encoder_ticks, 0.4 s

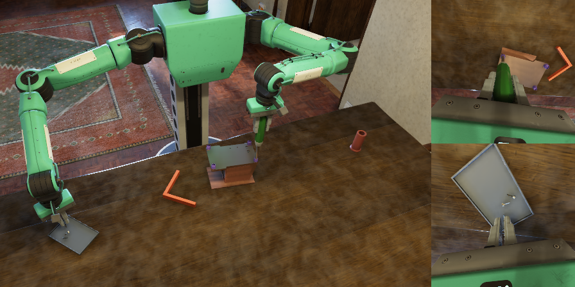R joints 62 80 -80 80 -91 72 162, 507 -658 42, -1 1 -100, 31 -95 -1, 6. L joints 95 25 -81 101 96 -99 -108, 544 51 293, -1 0 -100, -9 -100 0, 29. Torso joints 606. Camera 1303 -425 1096, -65 27 -71, 36 93 2
2757,2953,1139,2957,1009,2872,3891,6,3126,2337,1123,3201,3145,917,819,29,606

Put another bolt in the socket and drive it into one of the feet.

2761,2955,1141,2960,1008,2878,3892,8,3033,2315,1241,3200,3078,821,824,1,602
